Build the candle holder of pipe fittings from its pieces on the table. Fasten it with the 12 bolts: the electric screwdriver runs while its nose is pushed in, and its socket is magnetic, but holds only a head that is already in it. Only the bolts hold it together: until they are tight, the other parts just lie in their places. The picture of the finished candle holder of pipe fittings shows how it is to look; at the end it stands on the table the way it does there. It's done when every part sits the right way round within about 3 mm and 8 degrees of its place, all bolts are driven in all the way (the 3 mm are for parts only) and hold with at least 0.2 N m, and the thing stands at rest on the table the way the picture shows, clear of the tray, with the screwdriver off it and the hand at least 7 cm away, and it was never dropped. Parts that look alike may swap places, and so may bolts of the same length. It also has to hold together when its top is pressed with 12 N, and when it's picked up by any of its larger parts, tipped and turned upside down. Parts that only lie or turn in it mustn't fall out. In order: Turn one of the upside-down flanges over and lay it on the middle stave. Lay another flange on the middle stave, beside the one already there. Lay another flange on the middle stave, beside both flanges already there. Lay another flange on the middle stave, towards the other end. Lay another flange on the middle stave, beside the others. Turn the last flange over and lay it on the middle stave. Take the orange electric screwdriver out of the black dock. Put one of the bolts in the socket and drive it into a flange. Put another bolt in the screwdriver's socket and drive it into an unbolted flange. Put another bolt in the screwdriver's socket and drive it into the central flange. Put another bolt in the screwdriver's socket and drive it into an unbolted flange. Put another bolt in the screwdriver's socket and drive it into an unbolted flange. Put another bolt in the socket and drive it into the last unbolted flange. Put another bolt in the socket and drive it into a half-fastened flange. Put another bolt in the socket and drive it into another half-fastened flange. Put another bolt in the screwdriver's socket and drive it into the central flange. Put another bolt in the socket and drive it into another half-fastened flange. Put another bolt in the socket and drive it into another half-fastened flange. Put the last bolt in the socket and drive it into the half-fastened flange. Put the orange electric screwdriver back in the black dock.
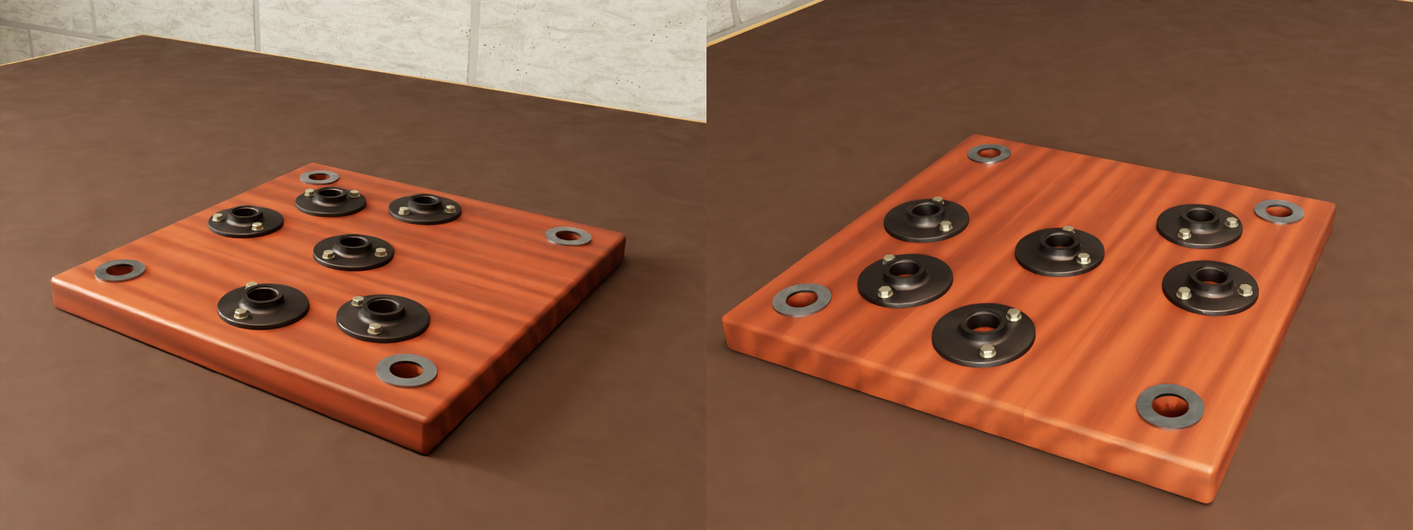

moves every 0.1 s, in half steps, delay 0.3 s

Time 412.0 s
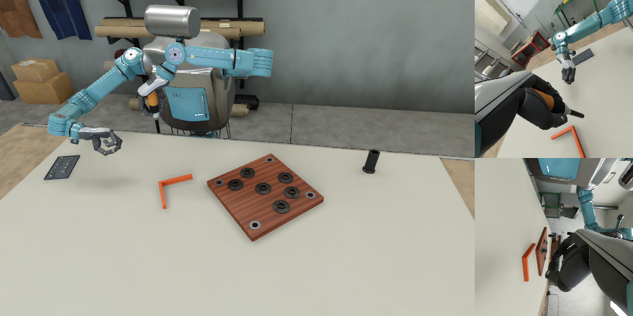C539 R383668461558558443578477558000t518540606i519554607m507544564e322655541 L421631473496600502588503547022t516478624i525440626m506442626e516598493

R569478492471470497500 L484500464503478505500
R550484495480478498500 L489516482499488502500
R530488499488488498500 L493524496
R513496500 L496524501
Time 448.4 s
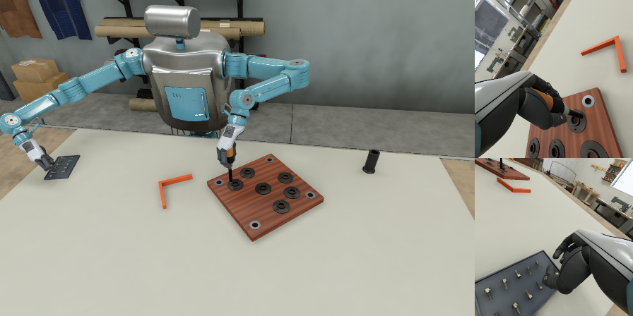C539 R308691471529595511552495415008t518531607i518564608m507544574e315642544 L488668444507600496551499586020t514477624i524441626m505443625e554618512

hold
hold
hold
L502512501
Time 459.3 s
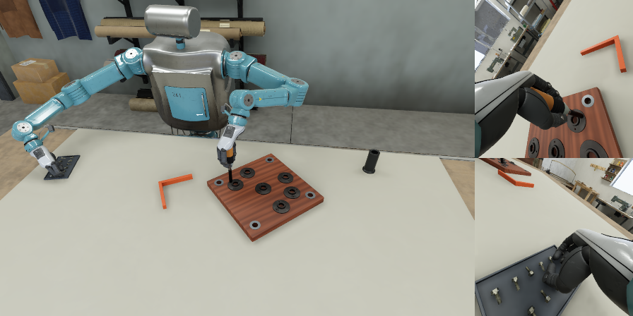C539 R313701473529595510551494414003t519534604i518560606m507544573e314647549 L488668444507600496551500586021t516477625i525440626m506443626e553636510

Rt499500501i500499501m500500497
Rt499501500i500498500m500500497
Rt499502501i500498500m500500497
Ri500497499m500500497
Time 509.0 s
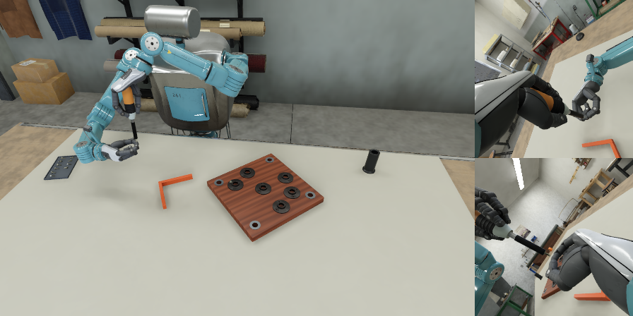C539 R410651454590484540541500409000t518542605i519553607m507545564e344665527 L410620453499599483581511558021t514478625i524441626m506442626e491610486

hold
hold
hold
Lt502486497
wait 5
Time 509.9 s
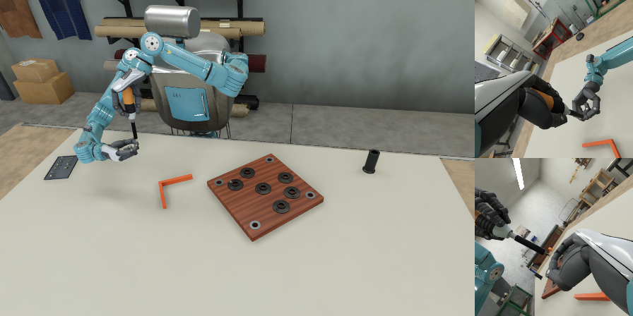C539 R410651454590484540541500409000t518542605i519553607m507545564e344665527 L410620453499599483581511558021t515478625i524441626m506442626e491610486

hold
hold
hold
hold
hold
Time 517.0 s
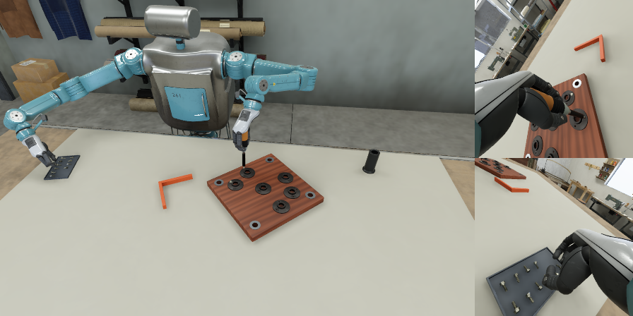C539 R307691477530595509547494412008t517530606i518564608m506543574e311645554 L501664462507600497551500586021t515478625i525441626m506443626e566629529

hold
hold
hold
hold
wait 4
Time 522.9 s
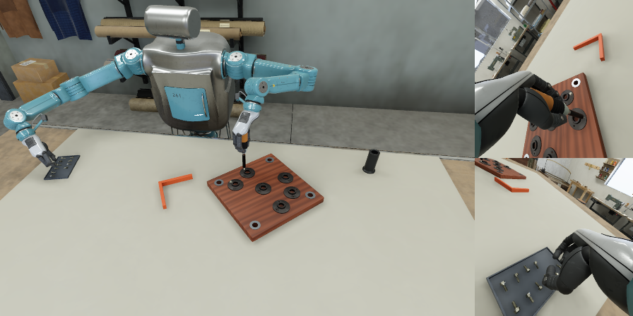C539 R307691477530595509547494412008t517530606i518564608m506543574e311645554 L501666462507600497551499586021t514478625i525441626m506442626e566630529

L502500501
L502500501
L502502501t502486497
hold
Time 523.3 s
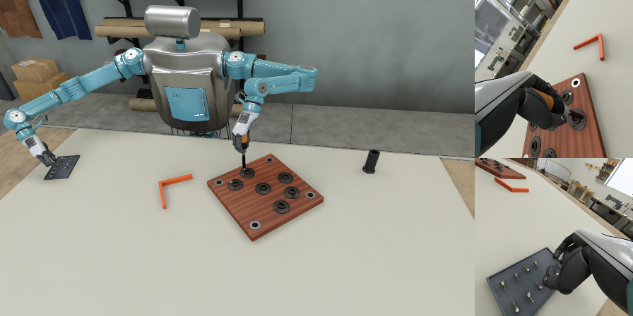C539 R307691477530595509547494412008t517530606i518564608m506543574e311645554 L501666461507600497551499586021t514478625i525441626m506443626e565630529

hold
hold
hold
hold
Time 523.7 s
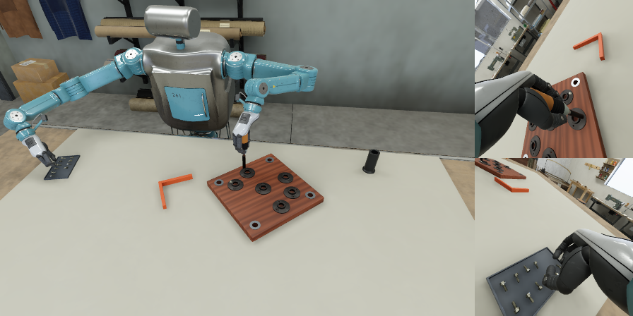C539 R307691477530595509547494412008t517530606i518564608m506543574e311645554 L501666461507600497551500586021t515478625i525441626m506443626e566630529

Le498518499
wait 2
L500500500t503478494i497511495m500508496
L500506500t504471491i496515494m499512494
L500510500t504470491
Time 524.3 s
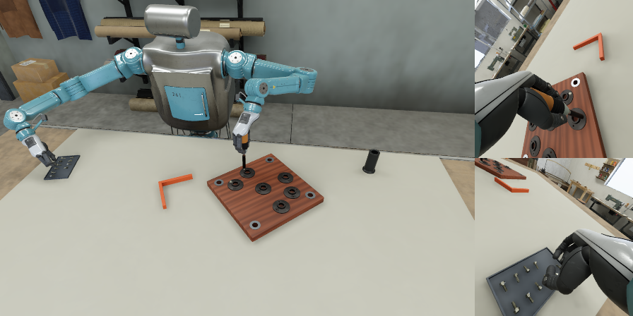C539 R307691477530595509547494412008t517530606i518564608m506543574e311645554 L501666462507600497551500586021t515478625i525441626m506442626e565632529

L500512500
L500514500
L500512500
Lt503471490
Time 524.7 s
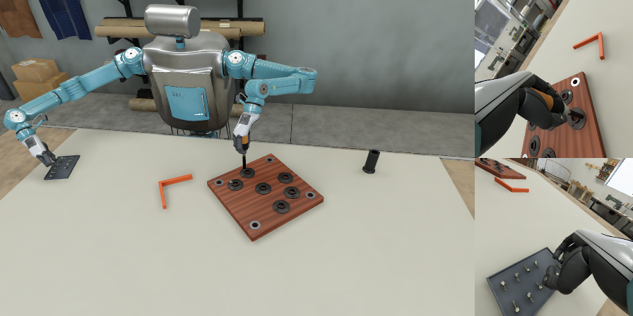C539 R307691477530595509547494412008t517530606i518564608m506543574e311645554 L501667462507600496551500586020t515477625i524441626m505443625e565632529

L500510500
L500512500
hold
Lm500510495
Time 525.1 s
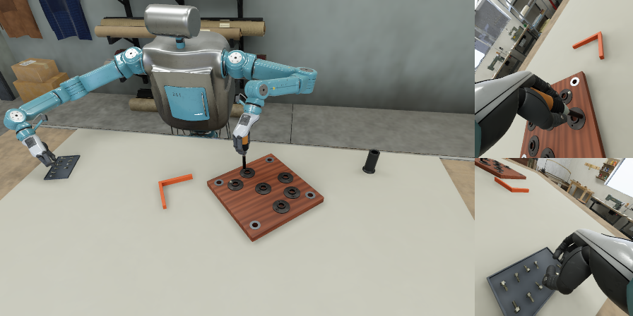C539 R307691477530595509547494412008t517530606i518564608m506543574e311645554 L501668462507600496551500586020t515477625i523441626m505444625e565632530

hold
L500512500t502471491
hold
hold
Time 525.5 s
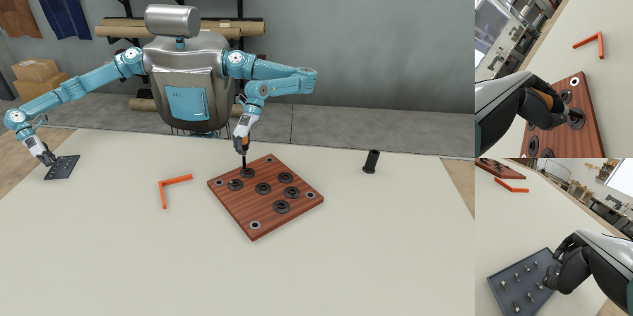C539 R307691477530595509547494412008t517530606i518564608m506543574e311645554 L501668462507600496551500586020t515477624i523441626m505444625e565632530

hold
hold
L500512500
hold
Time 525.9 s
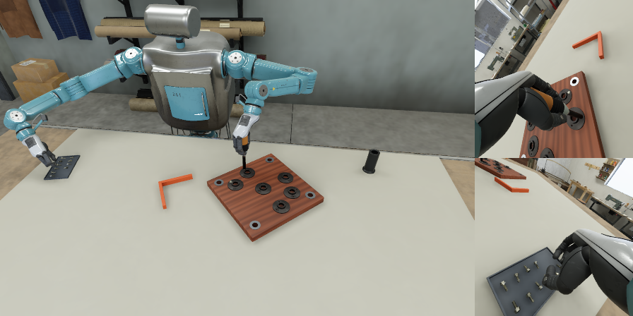C539 R307691477530595509547494412008t517530606i518564608m506543574e311645554 L501668462507600496551500586020t515477624i523441626m505444625e565632530

hold
hold
L502512501t502471491
hold
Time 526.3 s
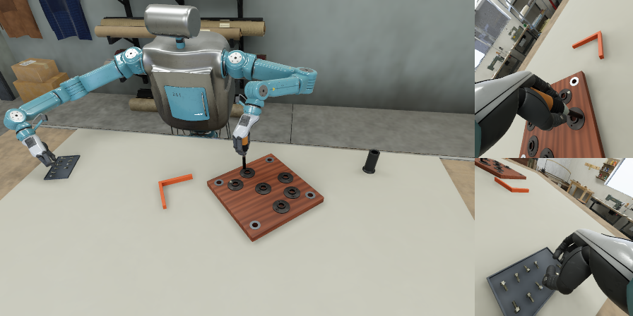C539 R307691477530595509547494412008t517530606i518564608m506543574e311645554 L501669462507600496551500586020t515477624i523441626m505444625e565632530

hold
hold
L500512500
hold
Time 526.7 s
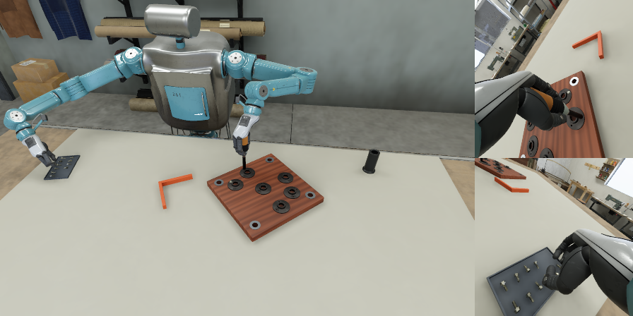C539 R307691477530595509547494412008t517530606i518564608m506543574e311645554 L501669462506600496551500586020t515477624i523441626m505444625e566632530

hold
Lt502471491
L502512501
hold
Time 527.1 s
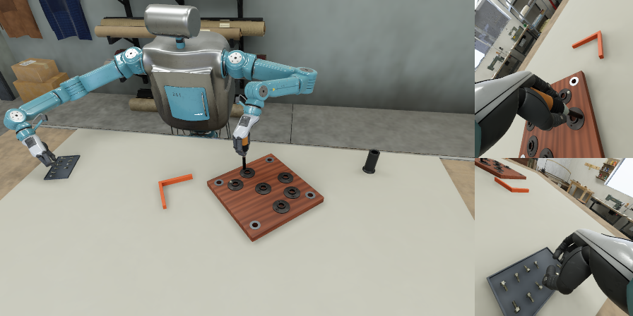C539 R307691477530595509547494412008t517530606i518564608m506543574e311645554 L501669462506600496551500586020t514477624i523441626m505444625e565632530

hold
hold
L500512500t500471491i498516494m501509496
Lt494471490m501505497
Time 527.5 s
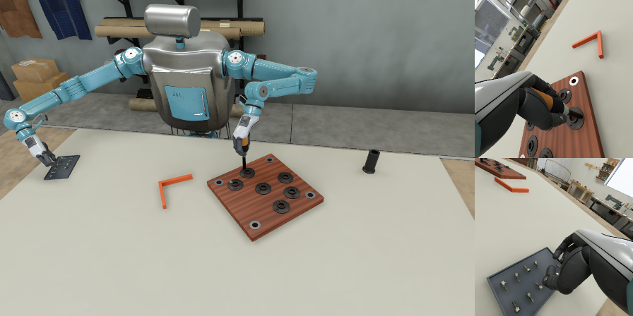C539 R307691477530595509547494412008t517530606i518564608m506543574e311645554 L501669462506600496551500586020t514477624i523441626m505444625e566632530

hold
Lt497471491m500509496
Lt500471491i496515494
Lt502471491
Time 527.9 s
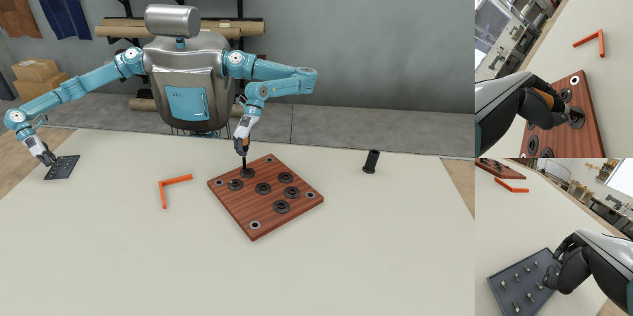C539 R307691477530595509547494412008t517530606i518564608m506543574e311645554 L502669461507600496550500586020t517477624i524441626m506444625e566632530

Lt503471491e492548498
hold
hold
Lt504471491
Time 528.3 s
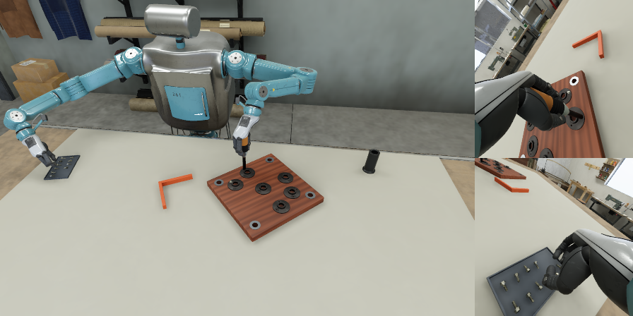C539 R307691477530595509547494412008t517530606i518564608m506543574e311645554 L501670461507600496551500586020t512477624i524442626m507443625e566632530

hold
hold
hold
Lt504471491
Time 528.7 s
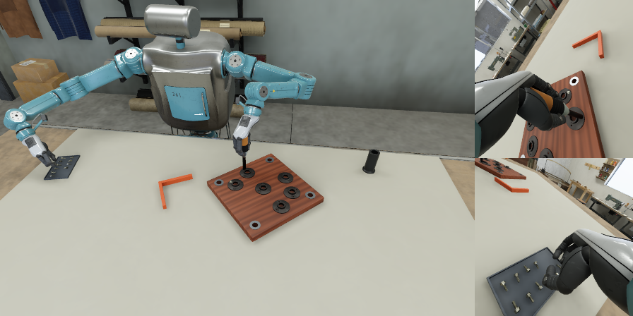C539 R307691477530595509547494412008t517530606i518564608m506543574e311645554 L501669461506600496551500586020t512477624i524442626m507443626e565638529

hold
hold
Lt505470491
hold
hold
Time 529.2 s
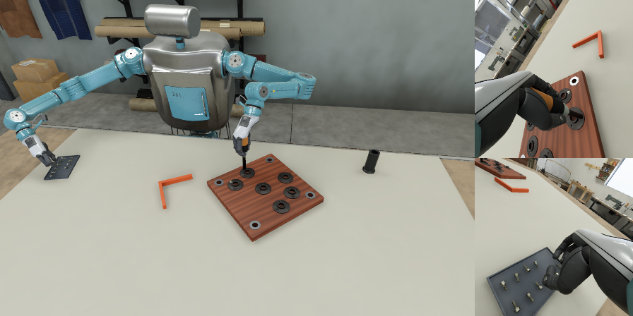C539 R307691477530595509547494412008t517530606i518564608m506543574e311645554 L501670461506600496551500586020t513478624i524442626m507443625e565638529

hold
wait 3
Lt505470491m499511495
hold
hold
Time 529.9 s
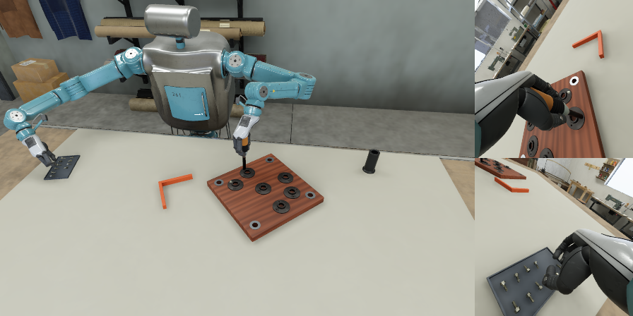C539 R307691477530595509547494412008t517530606i518564608m506543574e311645554 L501670461507600496551500586020t514478624i524442626m507443625e565638529

hold
hold
Lt505470491
hold
hold
hold
hold
hold
Lt506470491
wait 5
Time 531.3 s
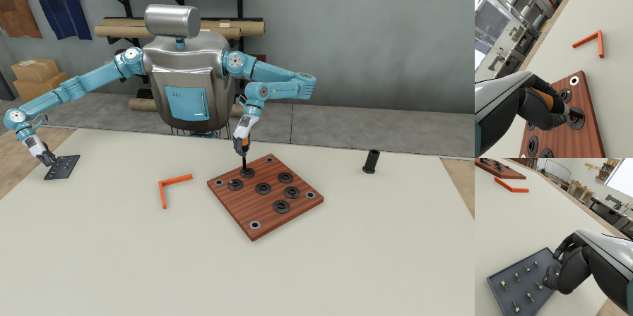C539 R307691477530595509547494412008t517530606i518564608m506543574e311645554 L501670461507600496551500586020t515478624i524441626m507443625e565638529

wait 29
Lt506471491i498514494
R502502501 Lt505475493i498512495m499508496
R504506501 Lt505478494i498510496m499507497
R510514503500498500500 Lt504480496i497509497m499506498
R517524505500496500500 Lt504482496i498508497m499505498
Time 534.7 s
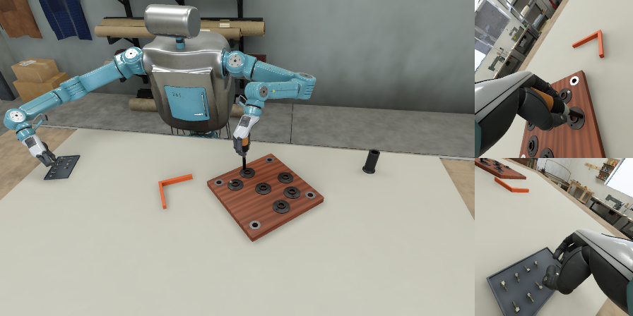C539 R307691477530595509547494412008t517530606i518564608m506543574e311645554 L501670461507600496551500586020t515478624i524441626m507444625e565638529

R521530507500496500500 L497510501t504483496m500504498
R521530507500496500500 L500506500
R515528505 L500504500t504484497i498508498m500504499
R510524503 L497504501
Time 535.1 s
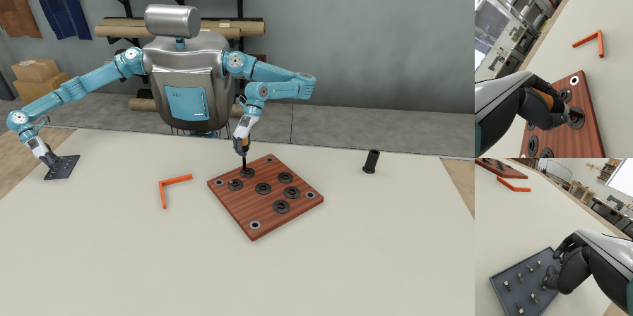C539 R310694478529595510548494413008t517530606i518564608m506543574e311646555 L501670461507600496551500586021t515478625i525441626m506444626e564638529

R504518501 L497502501t503485497
R500516500 L500502500m500504498
R500512500 L500502500
R500510500
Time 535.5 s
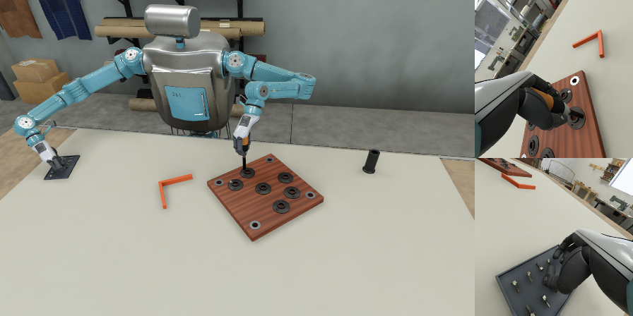C539 R313699479529595510550494413008t517530606i518564608m506543574e311649557 L501669461507600496551500586021t516478625i525441626m506443626e564638529

Rt500500501 L497502501
Rt500503501i500496499 Lt503485497
Rt500501501i500498499 L498502499
Rt499503500i500496498m500500498
